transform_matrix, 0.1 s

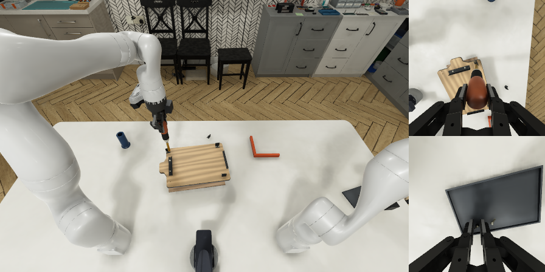R 187 -685 788, 0 1 -100, 4 -100 -1, 12. L 422 162 1038, 1 -1 -100, 99 -15 1, 34. Camera -84 -1 1581, 63 -1 -77, -1 -100 0
right matrix: 0.999 0.042 0.004 0.187 0.042 -0.999 0.008 -0.685 0.004 -0.008 -1.000 0.788; gripper: 0.012
left matrix: 0.150 0.989 0.009 0.422 0.989 -0.150 -0.008 0.162 -0.006 0.010 -1.000 1.038; gripper: 0.034

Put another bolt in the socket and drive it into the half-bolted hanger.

right matrix: 0.999 0.042 0.004 0.187 0.042 -0.999 0.008 -0.685 0.004 -0.008 -1.000 0.789
left matrix: 0.151 0.988 0.009 0.422 0.988 -0.151 -0.004 0.160 -0.002 0.009 -1.000 1.039; gripper: 0.000
